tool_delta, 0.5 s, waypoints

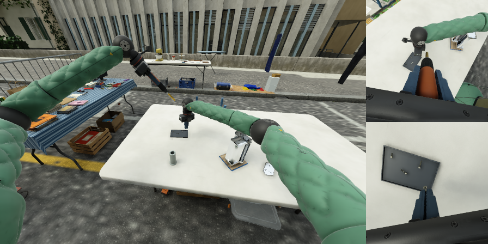R 28 591 792, -4 100 0, 88 4 47, 2. L -143 196 680, 58 79 19, 30 1 -95, 30. Base. Camera 676, 0 56 83, 100 0 0

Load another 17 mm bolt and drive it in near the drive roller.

R448554417528513446498 L552521543500500500470 B500500500
